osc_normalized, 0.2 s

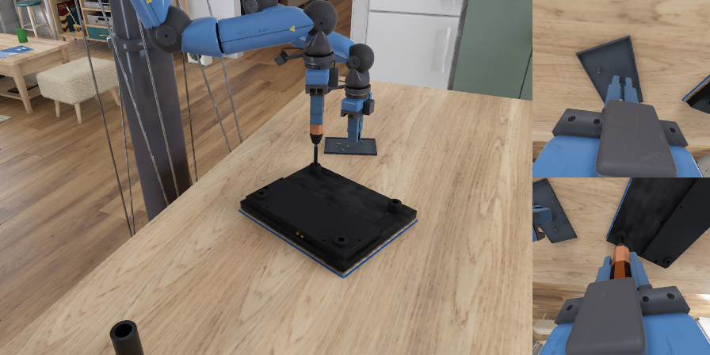R 427 33 184, 0 0 -100, 43 -90 0, 31. L 432 241 43, 1 0 -100, 0 -100 0, 9. Base. Camera 923 -855 638, -51 69 -52, 82 58 -4

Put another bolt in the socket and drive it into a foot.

[0.000, 0.000, 0.000, 0.000, 0.000, 0.000, 1.00, 0.000, 0.000, 0.000, 0.000, 0.000, 0.000, 0.80, 0.000, 0.000, 0.000]
